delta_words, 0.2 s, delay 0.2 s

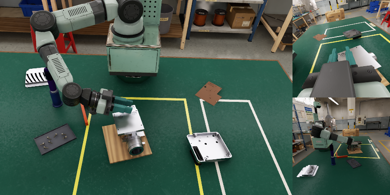R -34 715 680, 97 26 1, 1 -1 -100, 28. Camera 869, 3 70 72, 100 -5 0

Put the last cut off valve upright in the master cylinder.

R left 2 up 3 tipaway 0
